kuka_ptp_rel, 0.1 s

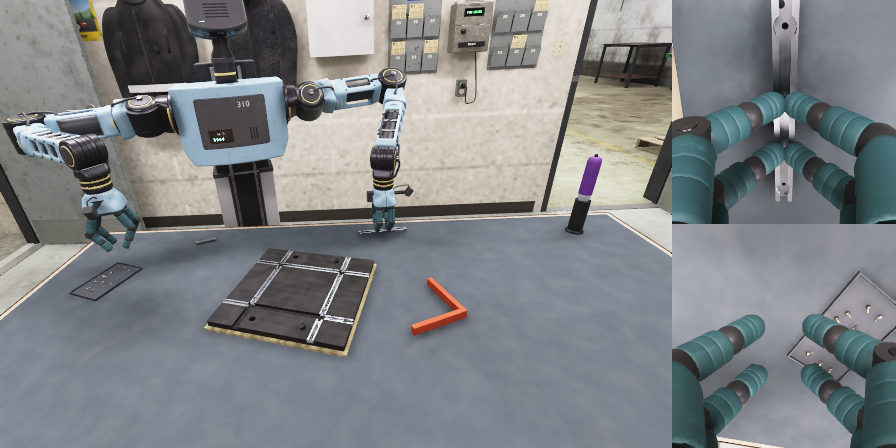R joints 67 86 -71 131 -93 88 -45, 354 -310 143, 0 0 -100, 0 -100 0, 22, tips 19 -19 131, 19 19 131, -19 19 131, -19 -19 131. L joints 36 100 -68 127 76 -59 -157, 302 395 24, 0 0 -100, 99 -16 0, 0, tips 19 7 128, 19 -7 128, -19 -7 129, -19 7 128. Torso joints 654. Base. Camera 1214 27 548, -86 21 -46, 26 96 -5

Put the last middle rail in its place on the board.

R: GRIP(22.3)
L: PTP_REL {A1 0.68, A2 1.46, A3 0.88, A4 1.14, A5 1.55, A6 -0.86, A7 -0.50}
